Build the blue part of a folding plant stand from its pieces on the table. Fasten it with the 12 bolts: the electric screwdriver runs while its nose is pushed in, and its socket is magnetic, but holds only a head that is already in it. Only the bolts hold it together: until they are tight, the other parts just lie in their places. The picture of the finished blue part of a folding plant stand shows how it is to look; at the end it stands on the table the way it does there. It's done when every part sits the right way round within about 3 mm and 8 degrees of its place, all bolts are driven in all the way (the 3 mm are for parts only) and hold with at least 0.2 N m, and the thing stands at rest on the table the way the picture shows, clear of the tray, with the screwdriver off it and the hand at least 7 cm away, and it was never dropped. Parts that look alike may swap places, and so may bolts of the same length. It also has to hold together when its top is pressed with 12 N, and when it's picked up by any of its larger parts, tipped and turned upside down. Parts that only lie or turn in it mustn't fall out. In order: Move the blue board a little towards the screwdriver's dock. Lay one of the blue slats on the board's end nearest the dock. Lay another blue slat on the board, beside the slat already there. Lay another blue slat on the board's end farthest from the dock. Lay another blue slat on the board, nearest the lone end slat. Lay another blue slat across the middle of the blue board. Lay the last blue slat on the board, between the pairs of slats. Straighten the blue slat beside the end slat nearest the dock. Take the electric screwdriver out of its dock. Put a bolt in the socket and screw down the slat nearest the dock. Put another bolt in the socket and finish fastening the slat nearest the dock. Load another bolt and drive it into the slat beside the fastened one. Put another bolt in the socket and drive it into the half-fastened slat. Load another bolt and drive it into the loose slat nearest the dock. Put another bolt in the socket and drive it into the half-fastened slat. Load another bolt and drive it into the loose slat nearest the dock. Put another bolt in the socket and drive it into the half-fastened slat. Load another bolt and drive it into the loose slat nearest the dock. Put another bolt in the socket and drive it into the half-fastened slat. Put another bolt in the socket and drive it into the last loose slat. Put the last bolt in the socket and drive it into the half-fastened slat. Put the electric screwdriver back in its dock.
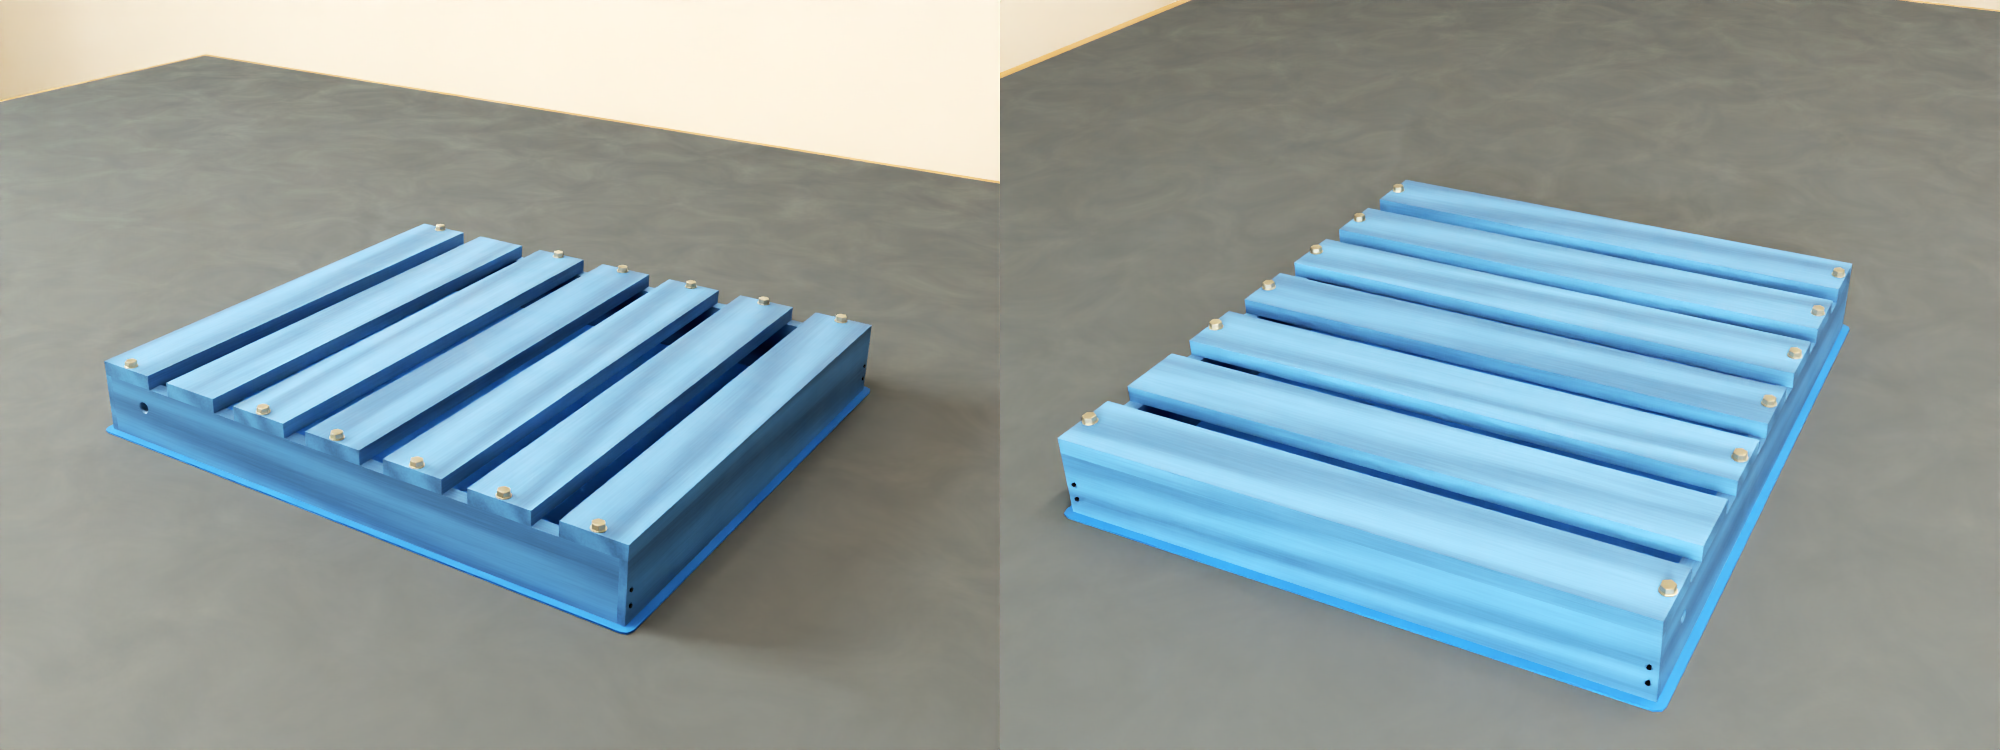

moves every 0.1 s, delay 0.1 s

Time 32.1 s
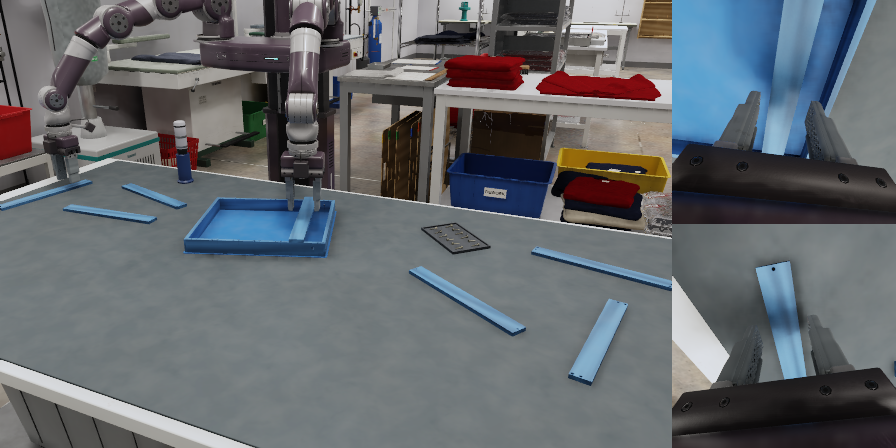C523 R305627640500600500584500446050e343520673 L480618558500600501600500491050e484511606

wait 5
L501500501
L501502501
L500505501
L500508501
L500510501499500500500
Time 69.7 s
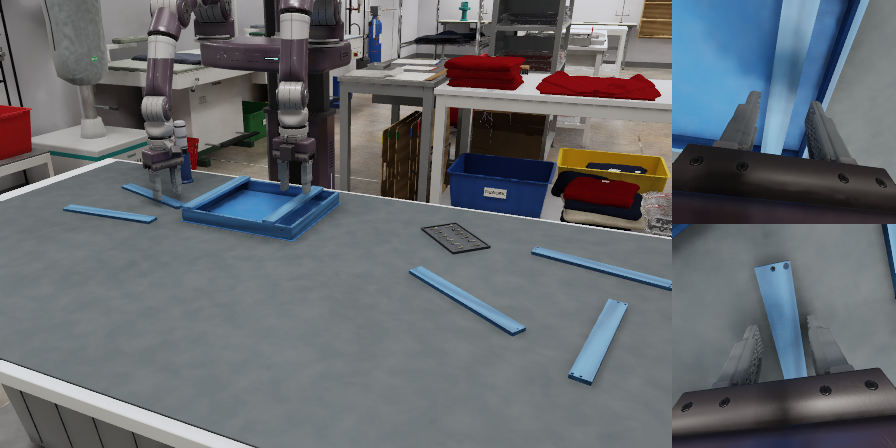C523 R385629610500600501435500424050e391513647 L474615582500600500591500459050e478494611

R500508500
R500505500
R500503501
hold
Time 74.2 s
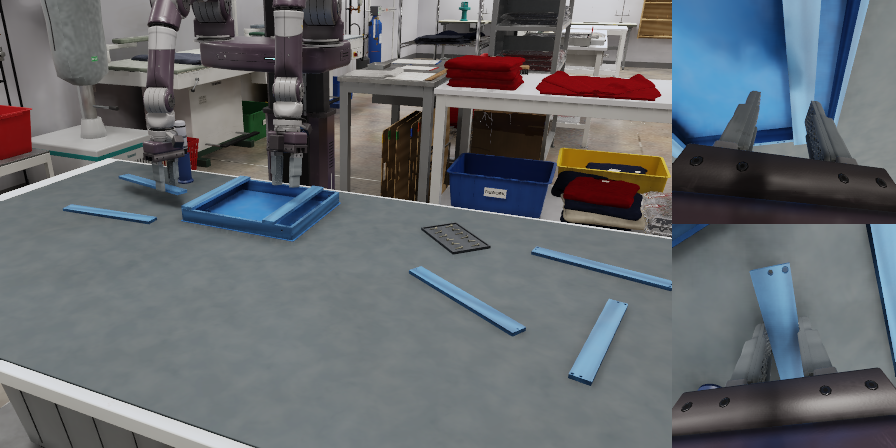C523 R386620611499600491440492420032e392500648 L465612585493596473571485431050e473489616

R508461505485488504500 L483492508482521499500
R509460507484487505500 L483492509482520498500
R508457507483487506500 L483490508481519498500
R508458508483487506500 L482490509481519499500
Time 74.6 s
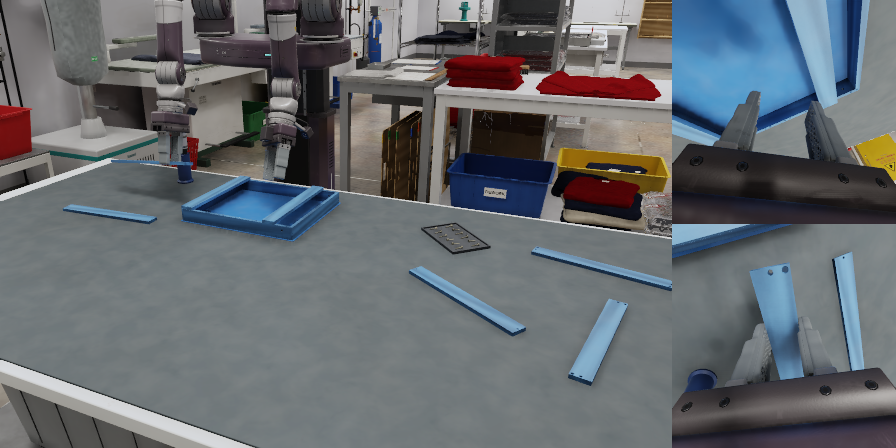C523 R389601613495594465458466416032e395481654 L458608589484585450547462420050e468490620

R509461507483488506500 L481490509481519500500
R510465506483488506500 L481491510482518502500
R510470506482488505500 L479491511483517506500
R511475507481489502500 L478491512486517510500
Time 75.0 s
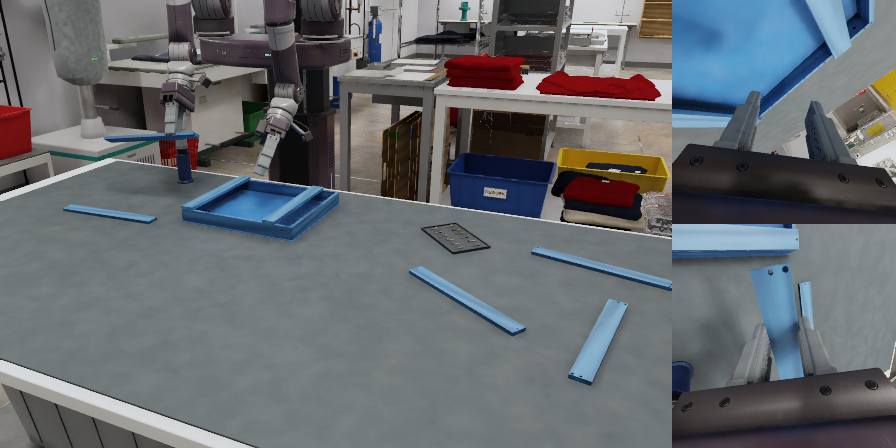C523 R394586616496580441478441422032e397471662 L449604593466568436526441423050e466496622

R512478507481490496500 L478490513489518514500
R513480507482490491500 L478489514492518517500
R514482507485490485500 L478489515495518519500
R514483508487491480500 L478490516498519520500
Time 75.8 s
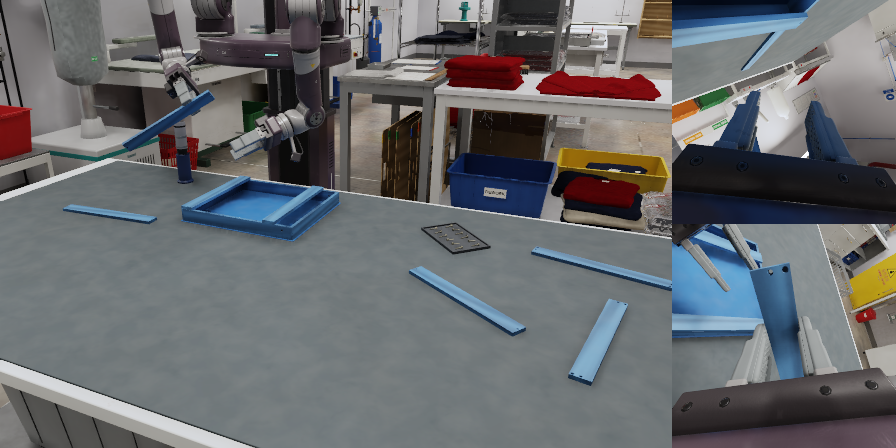C523 R405569622545542421461430441032e378476667 L430595606410529467513446417050e482510618

R510484509501488476500 L487493515509522513500
R509485509502487476500 L489493515510523512500
R509486509503486477500 L490494514511523510500
R508487509504485479500 L490495514511523508500
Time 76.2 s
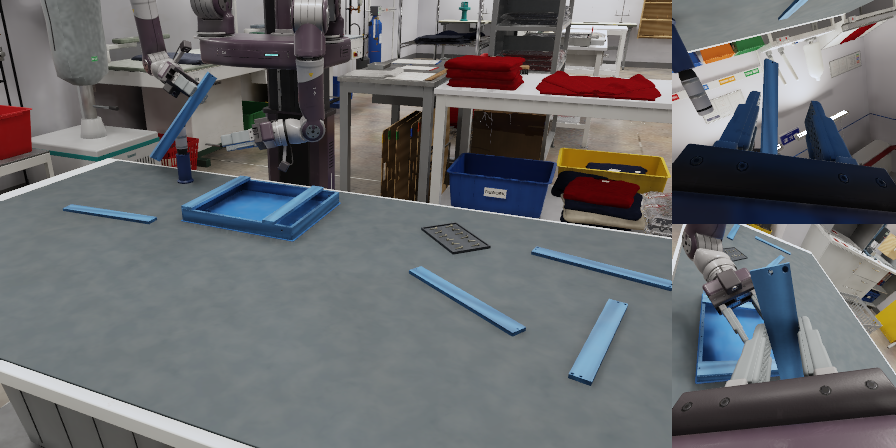C523 R410562626570523433451448430032e369480667 L424592612401514502493460409050e483515614

R507488509505484480500 L491494514511523507500
R506490509506485482500 L491495513510521506500
R505492508506487485500 L490496512508517504500
R504493506504489488500 L489496511506512503500e485510497
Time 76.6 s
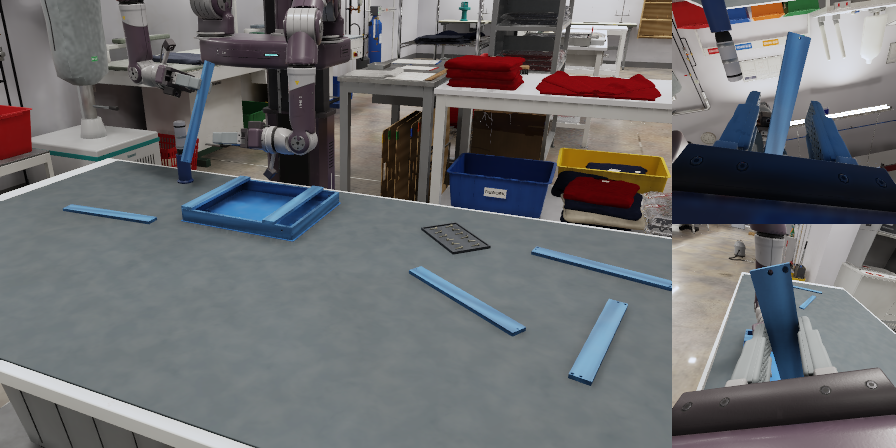C523 R413557630587506452456468416032e366485664 L420590618406503534466472410050e478522613

R503495505502493492500e498509494 L489497508504507502500
R502496504501496496500 L490498507502504501500
L493498505
L496500503
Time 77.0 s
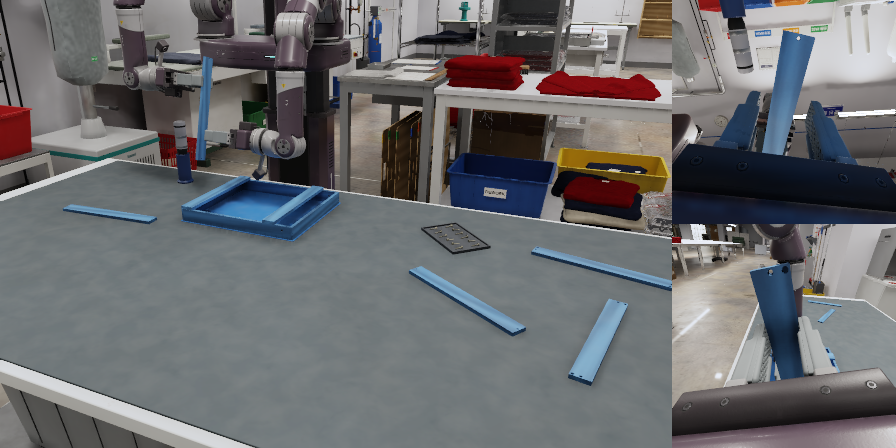C523 R414556631591500459460474412032e365488663 L416589620409499541460475412050e473523613

R500499500500500500500
hold
hold
L500499501
hold
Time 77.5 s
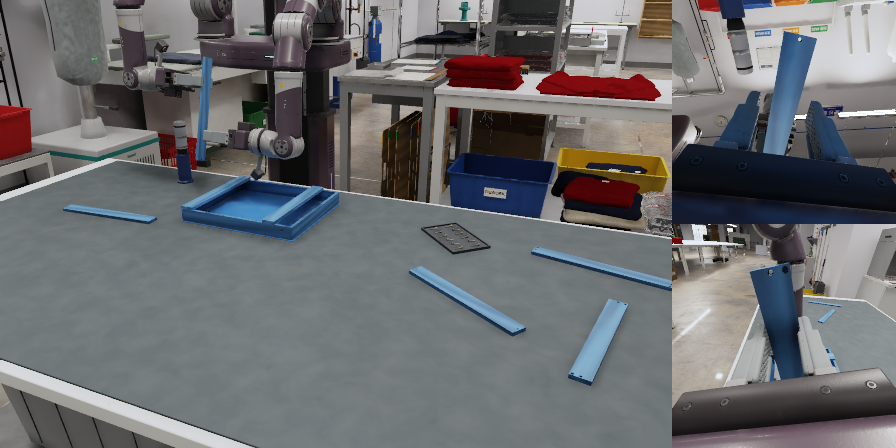C523 R414556631591500459460474412032e365488663 L415589621409499541460475412050e473523613

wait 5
L499499501
L498499502
L495500503
L491500504
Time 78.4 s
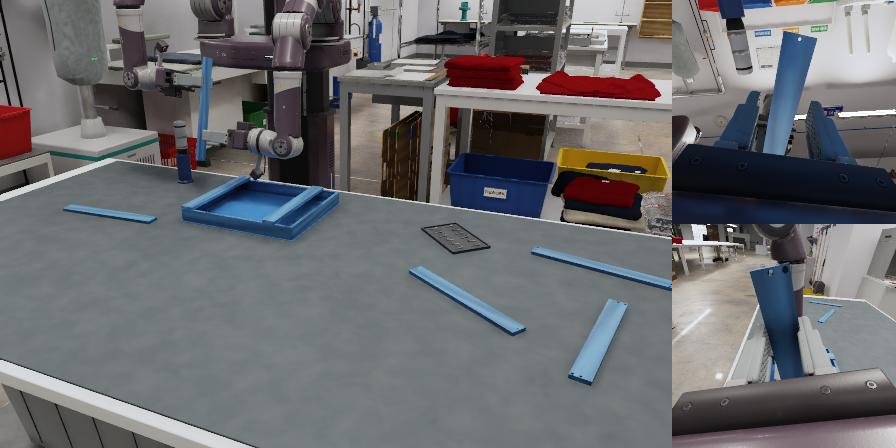C523 R414556631591501459460474412032e365488663 L414589621409499541460475412050e472523613

L488500505
L486500506499500501500
L488500506
L492500505
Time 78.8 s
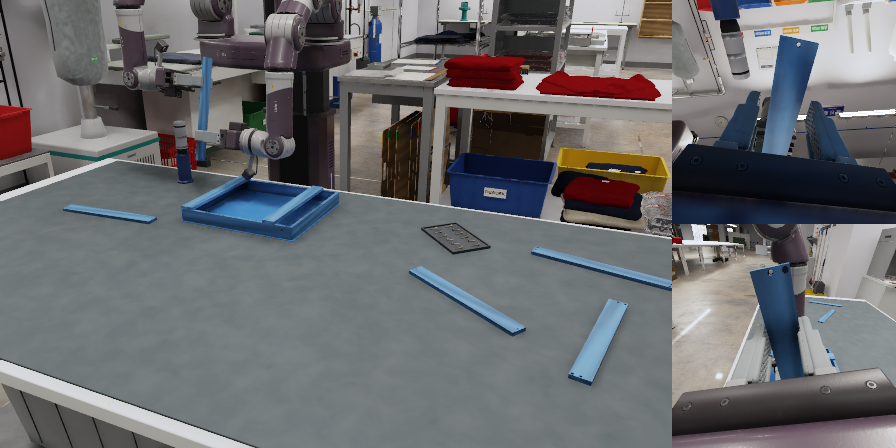C523 R414556631591500459460474412032e365488663 L408590623409499541460474412050e467524615

L495500503
L498499502
hold
hold
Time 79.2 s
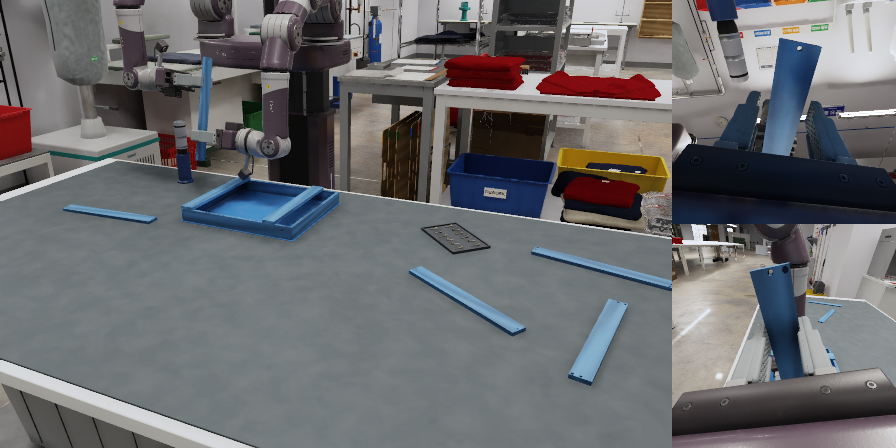C523 R414556631591500459460474412032e365488663 L407590624409499541461474412050e466524615

L501499501500500500472
hold
hold
L500499501
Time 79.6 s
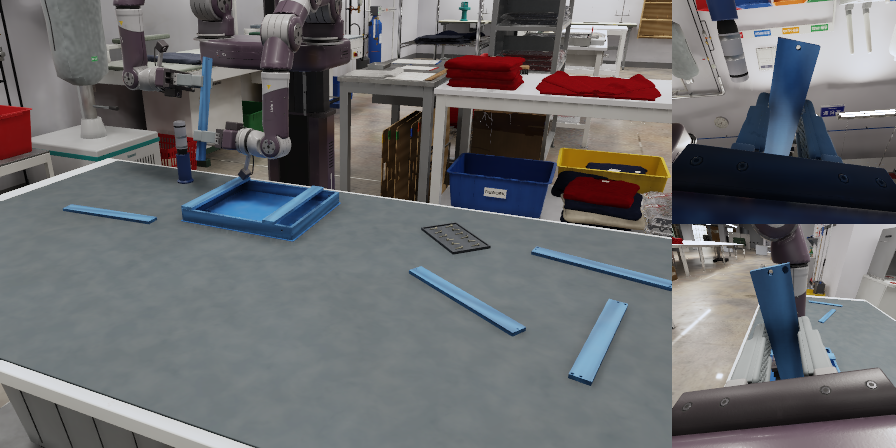C523 R414556631591501459460474412032e365488663 L407590624409499541461474412031e466524615

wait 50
R501500501500500500518
hold
hold
hold
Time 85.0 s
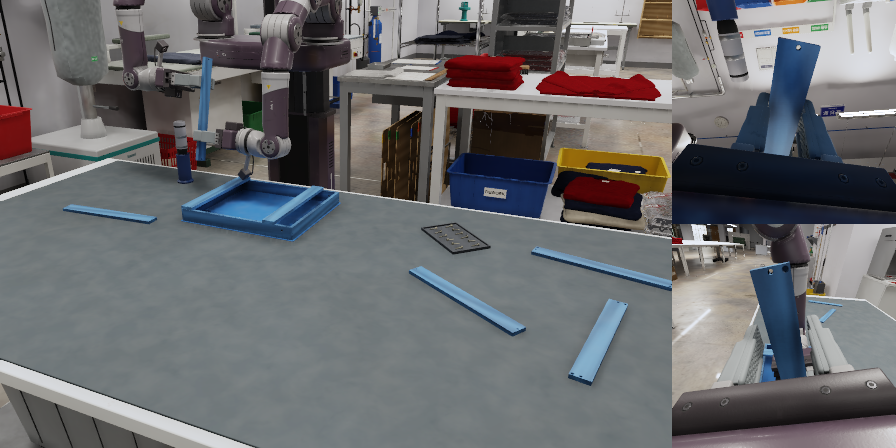C523 R414556631591501459460474412050e365488663 L407590624409499541461474412031e466524615

R500499502
R498499503 L501499500
R495499504 L502499500
R492499505 L503500500
R488500504499501501500 L503500499499498499500
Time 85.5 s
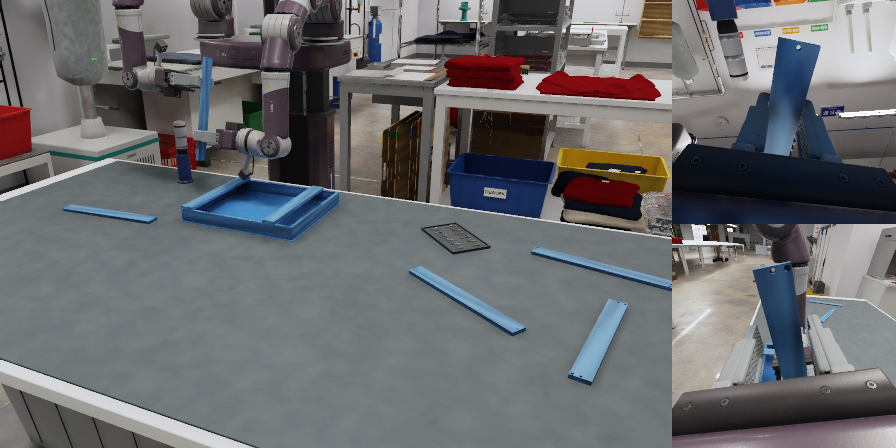C523 R412556632591501459460474412050e363488664 L407590623409499541461474412031e466524615

R484501502498502502500 L504501498498494498500
R482504499497504505500 L505502497497490496500
R480507492494507508500 L505503496496486494500
R479509485492510512500 L505505495495483493500
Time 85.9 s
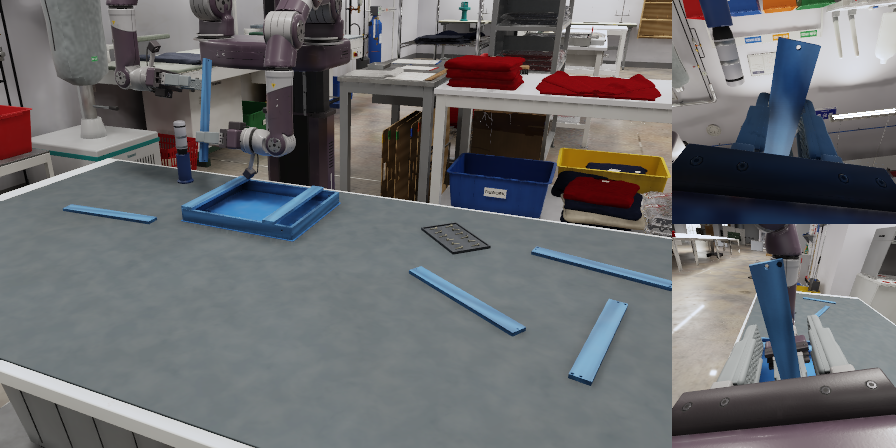C523 R404558631589504454458468415050e358488667 L409591622405505530470472409031e469520615

R477512479491513515500 L506507494495480491500
R475514476490515518500 L507508494495478488500
R473515476491516520500 L509509495496478486500
R470515477492516521500 L510509495497479485500
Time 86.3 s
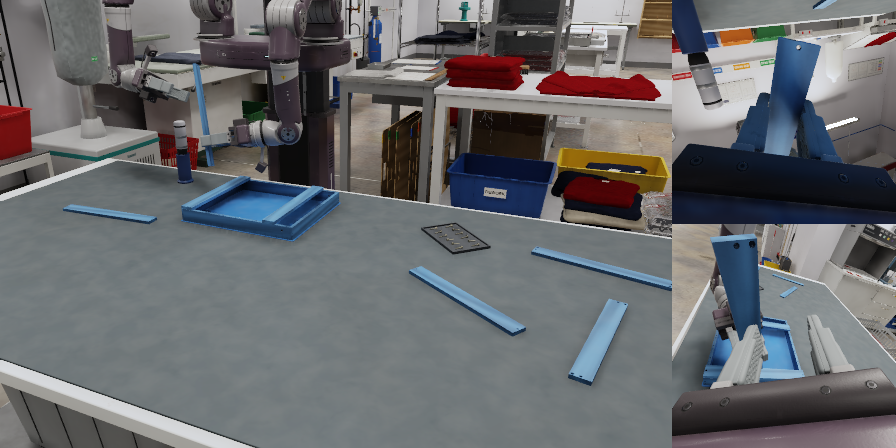C523 R393564622576516436453446430050e357487669 L411594619402521498495468405031e468513618

R468515479493515522500 L511510495498480483500
R465515481494515522500 L512511495500480482500
R463515484496515523500 L513511496502481481500
R461515488498514523500 L514511496504482481500
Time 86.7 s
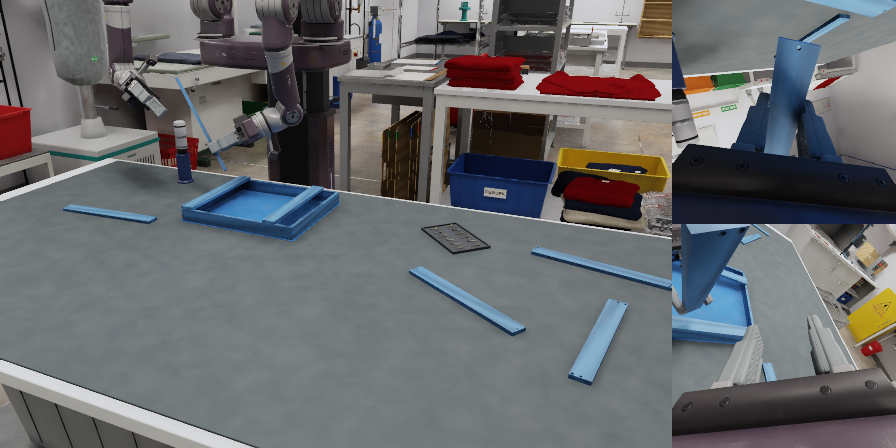C523 R378571612552529420460425447050e357486670 L417600616416545470515465407031e459505623

R459514492500513523500 L515511497506482481500
R458513495503513524500 L514511498509482481500
R457513499505513524500 L514511498511482482500
R457514504506513523500 L514510499513482485500
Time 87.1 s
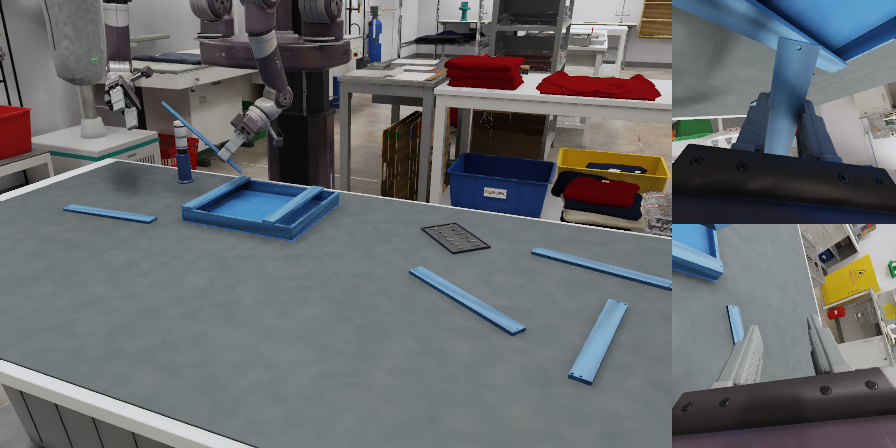C523 R360577609523543413479415452050e357485672 L423605615443570457529469410031e448496630

R458514508508512523500 L512508500515482488500
R459515512511511522500 L511507501516482491500
R459516518514511521500 L511507502517481493500
R461515523516510519500 L510507502518480494500
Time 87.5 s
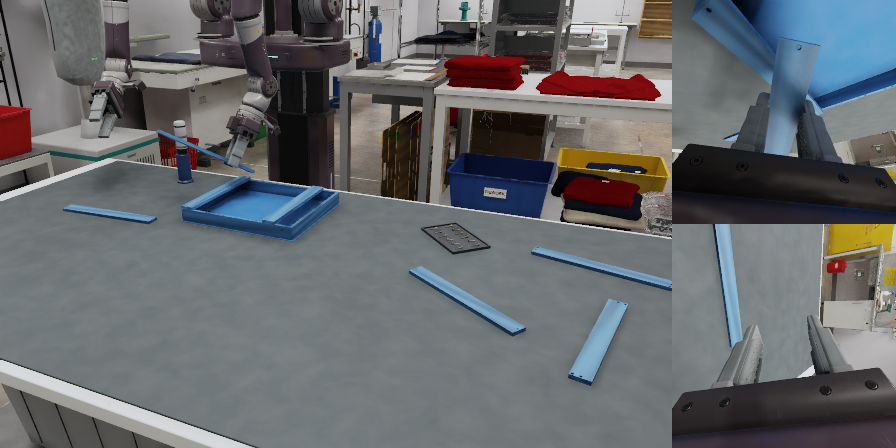C523 R341584613493557418499418443050e357484674 L429610615468588464550483415031e445489632

R463515529518509518500 L510507501518479495500
R468515533520508515500 L510506501517479495500
R475515536522507511500 L511506502516479494500
R484516539524505506500 L511507503515480493500
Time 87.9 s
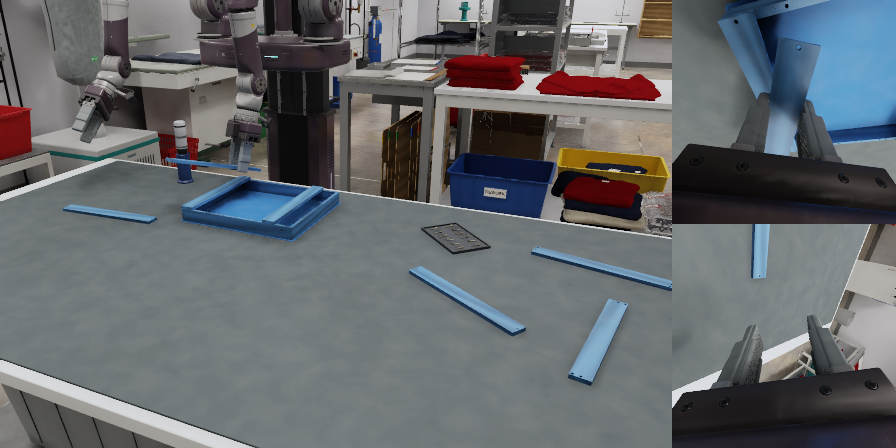C523 R325591626469572439509438422050e357483676 L434613616485597481574498433031e445488630

R494516541525503501500 L509507503513481493500
R505515541524500496500 L507508502510484494500
R515513540522498490500 L506510501507489496500
R520510537519497487500 L504510501504493498500e503512499
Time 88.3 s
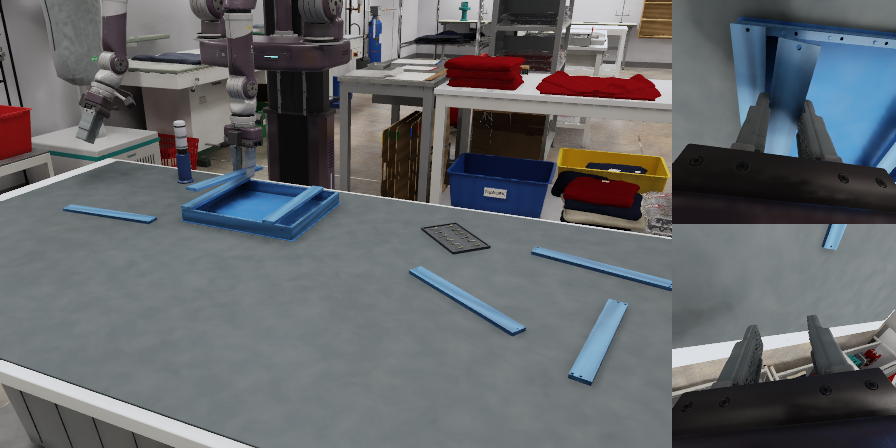C523 R324599644469590468507469405050e356480677 L437617616498600498589500455031e445492626

R521506532516497487500 L502508501
R520503529514497488500e488493493 L502505501500499500500
R518501526513497488500e481491487 L501504500
R518502524511497489500 L500505499500500500500
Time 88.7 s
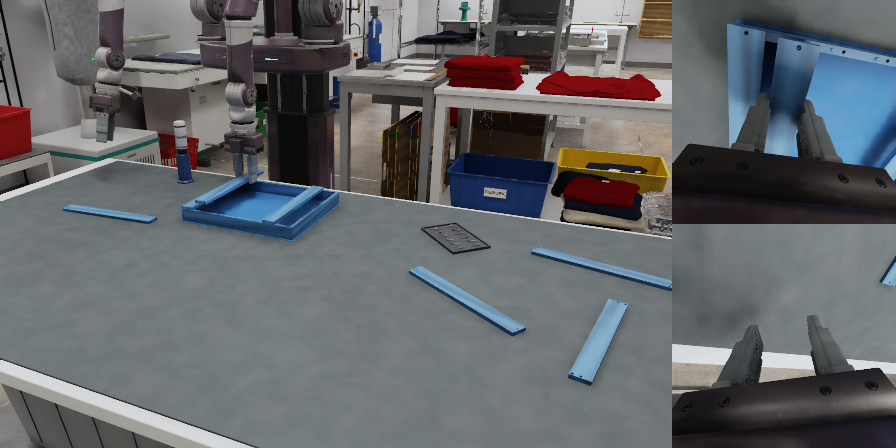C523 R332601657488599489508490401050e352477676 L438620617500600500591500459031e445495626

R515501518508498491500e492499497
R511498512505499494500 Le502501503
R506498507
R503499503501500499500
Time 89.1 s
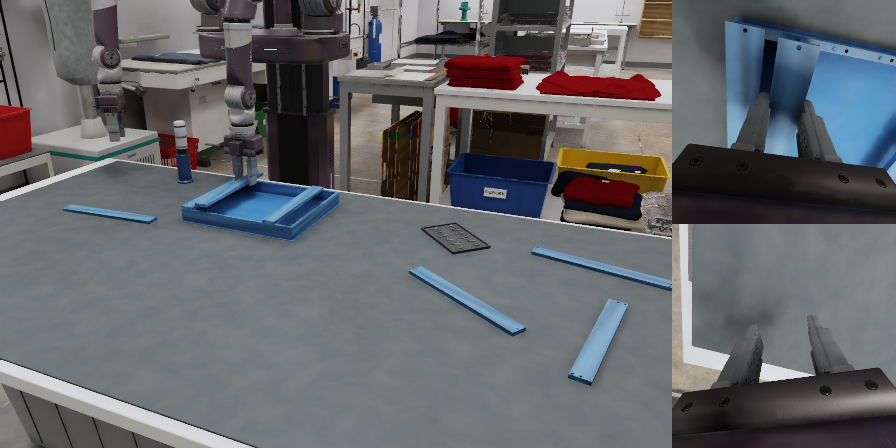C523 R338602664500600500510500400050e350477675 L438622616500600501591500459031e446496626

hold
hold
hold
hold
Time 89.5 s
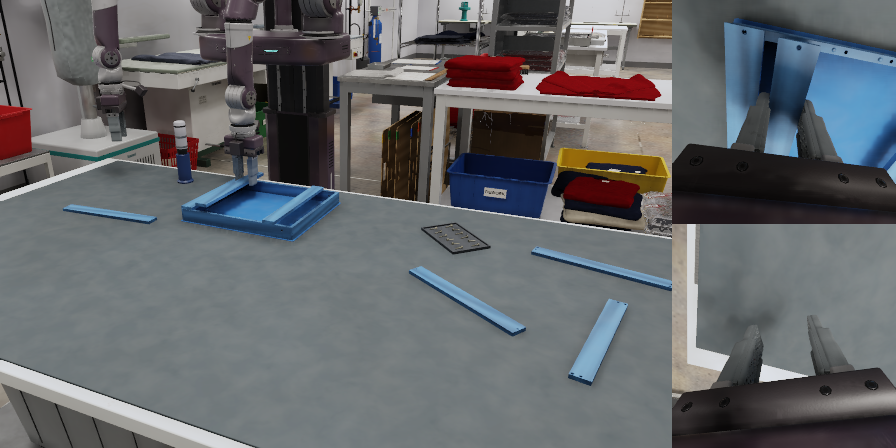C523 R338602664500600500510500400050e350476675 L438622616500600501591500459031e446496626

hold
hold
R501499501
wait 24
L501500501
L501502501
L502503500
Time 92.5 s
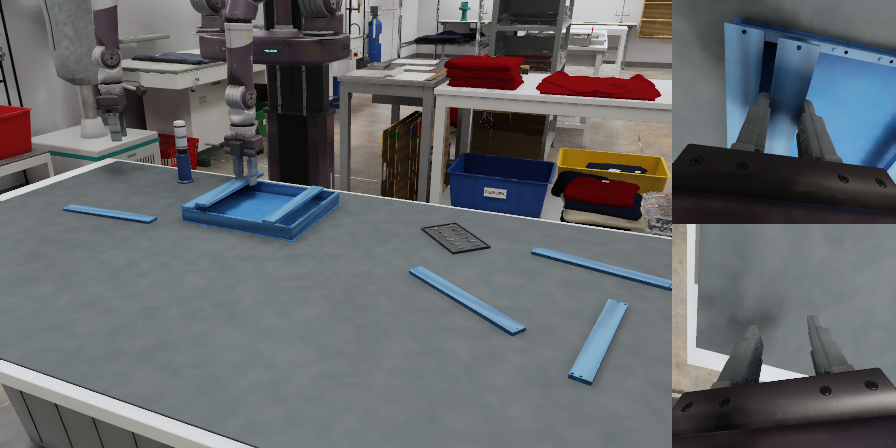C523 R338602664500600500510500400050e350476675 L438622617500600501591500459031e446496626

L502505500
L501505501
L501504501
L501503501
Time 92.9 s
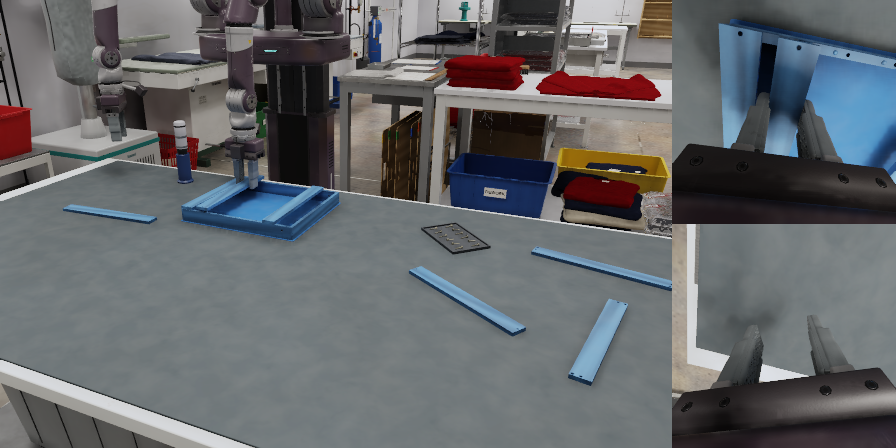C523 R338602664500600500510500400050e350476675 L438624617500600501591500459031e446499626

L501502501
L501502500
L501502500
L501501501
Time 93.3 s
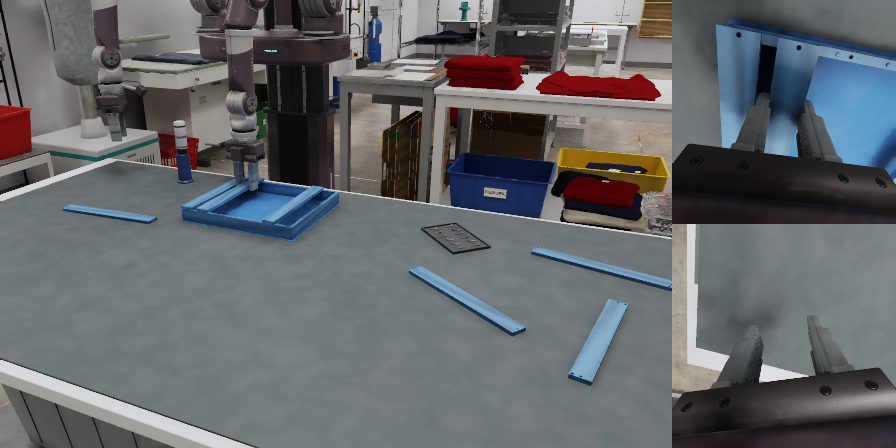C523 R338602664500600500510500400050e350476675 L438626617500600500591500459031e446500626

L501501501
hold
L502501500500499500500
L501501500500500500500
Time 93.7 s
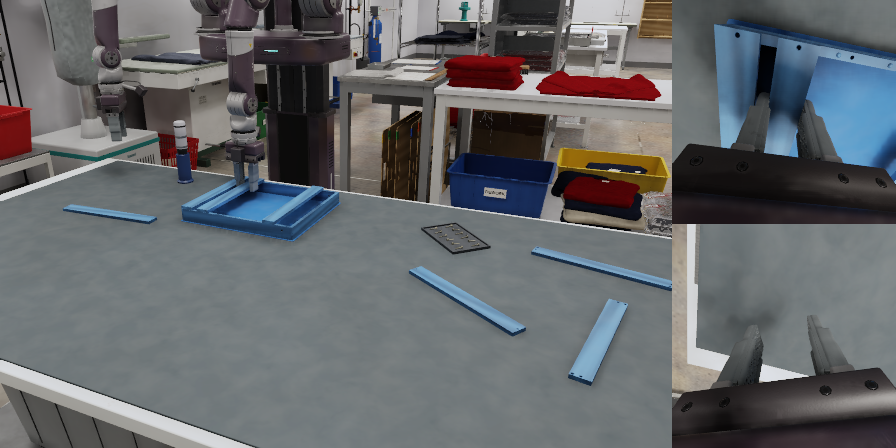C523 R338602664500600500510500400050e350476675 L438626617500600500591500459031e446500626

L500501501500501500500
hold
L501501501
L501501501500500500500
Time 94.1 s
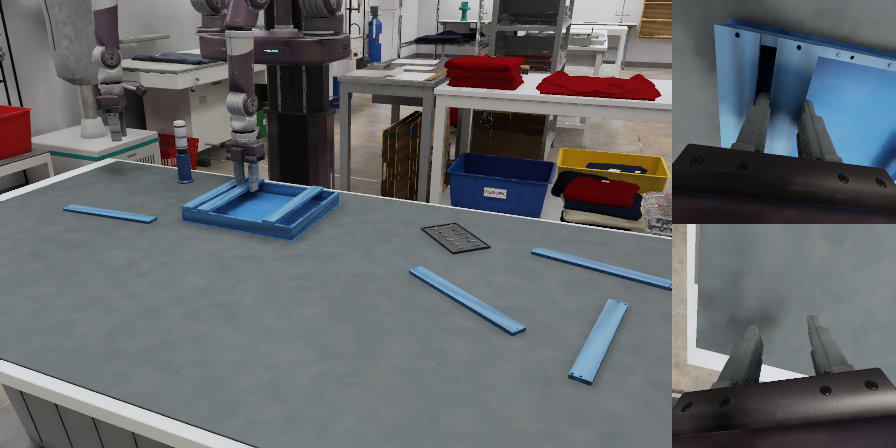C523 R338602664500600500510500400050e350477675 L438626617500600500591500459031e446500626

hold
hold
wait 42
L501501501500500500514
L501501501500500500504
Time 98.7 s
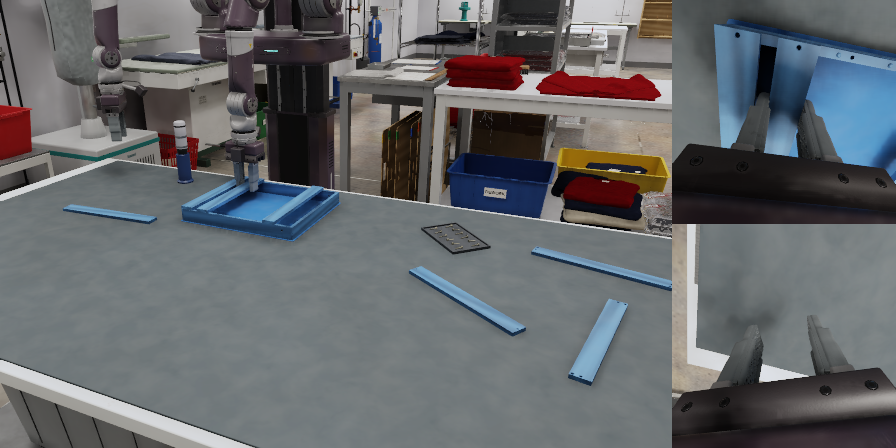C523 R338602664500600500510500400050e350476675 L438626617500600500591500459041e446500626

hold
L499499501
L500497500
L501495500
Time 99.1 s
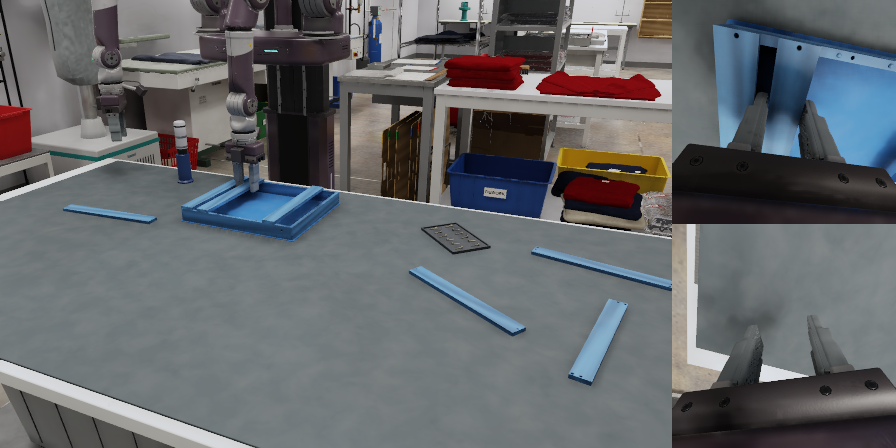C523 R338602664500600500510500400050e350476675 L438626617500600500591500459035e445500626

L502493500
L501490500
L501487501
L501482501
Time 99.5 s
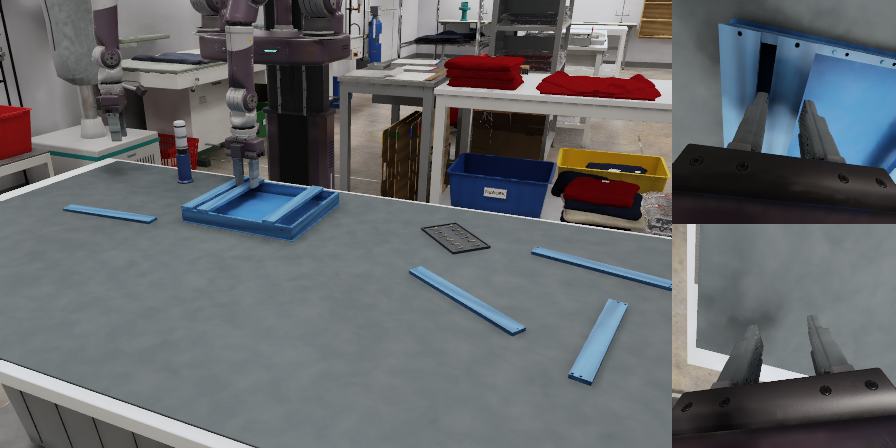C523 R338602664500600500510500400050e350476675 L438622616500600500591500459035e446496626

L501477501
L500473500
L500469501
L501466501
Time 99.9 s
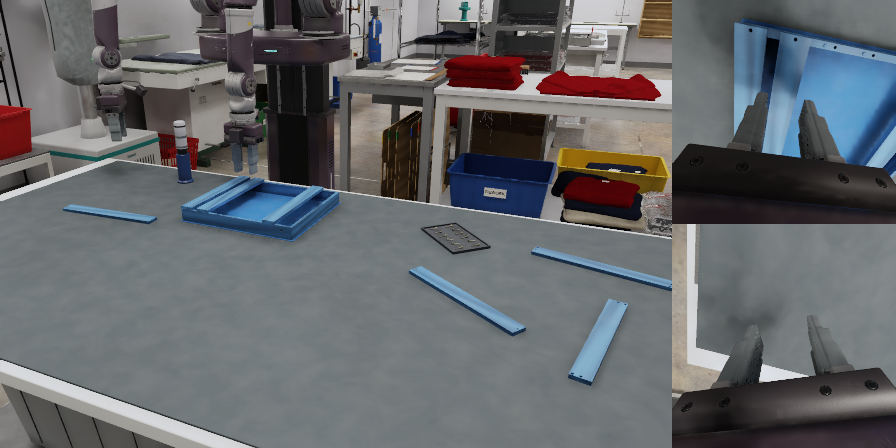C523 R338602664500600500510500400050e350476675 L438610617500600500591500459035e447484628

L501465501
L501465501
L502465500
L502466500
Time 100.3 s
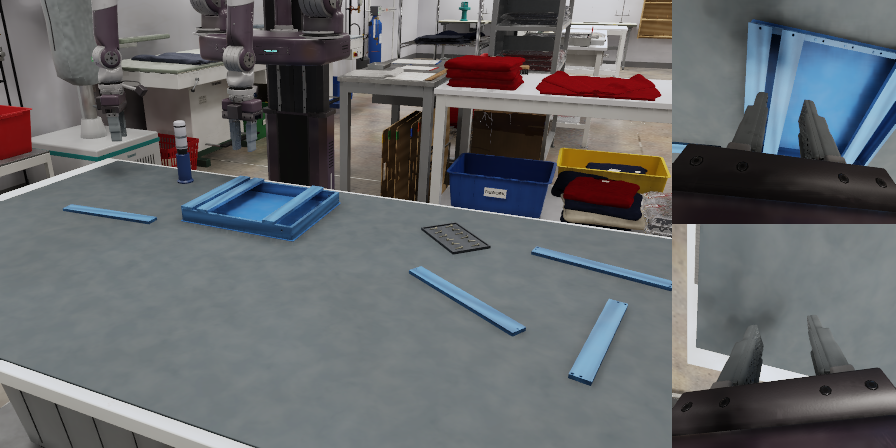C523 R338602664500600500510500400050e350476675 L438594617499600500591500459035e450470633

L501467500
L501472500
L501477501
L501484501
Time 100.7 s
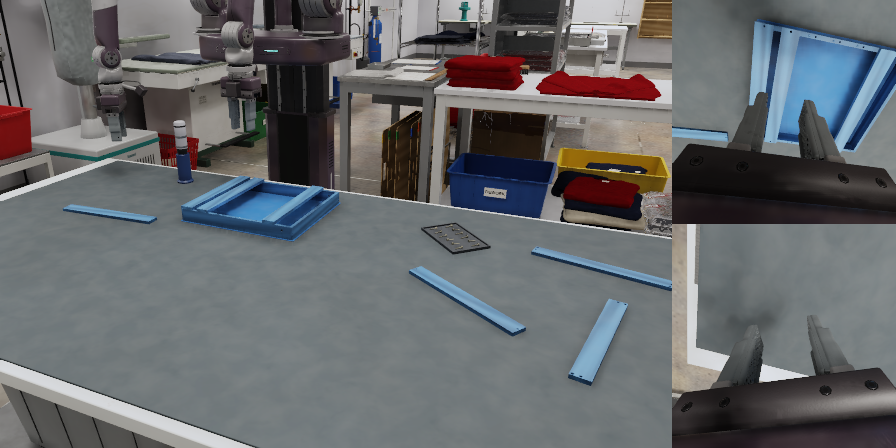C523 R338602664500600500510500400050e350476675 L438582617500600500591500459035e454459637

L501490500
L501495500
hold
hold
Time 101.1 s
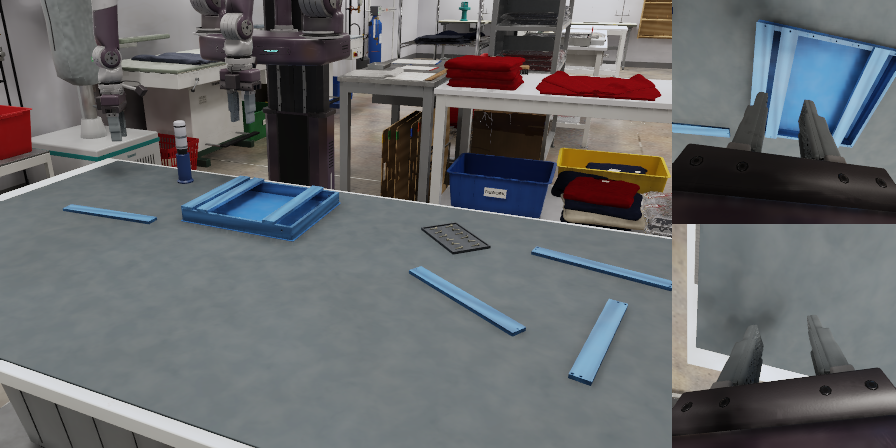C523 R338602664500600500510500400050e350476675 L438579616500600500591500459035e455458638

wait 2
B499500497
B497502490
B495505479
B492508467
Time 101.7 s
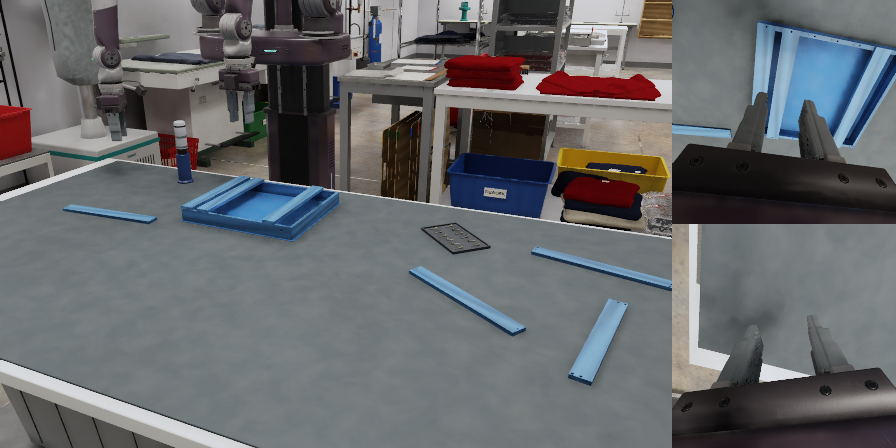C523 R337602667500600500508500400050e350476679 L437579617500600500590500457035e453458639

B489511457
B486513449
B484515441
B483516434
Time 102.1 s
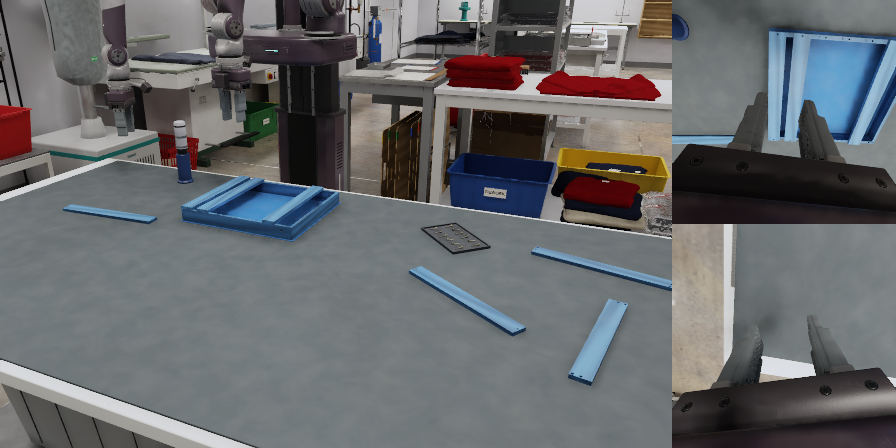C523 R338602686500600500493500400050e353476699 L430579623500600500583500445035e449458642

B482518429
B481519425
B481519424
B481519424
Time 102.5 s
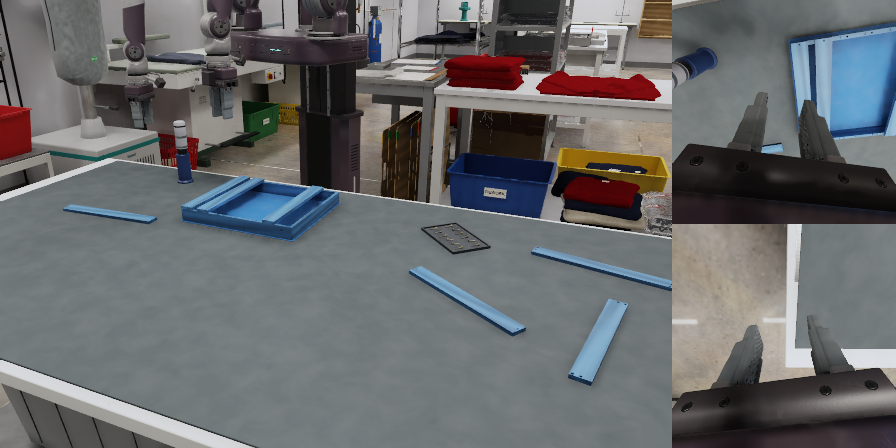C523 R345602716500600500471500404050e362476725 L420579634500600500569500428035e443458649

B481519426
B482518430
B483516435
B484514441
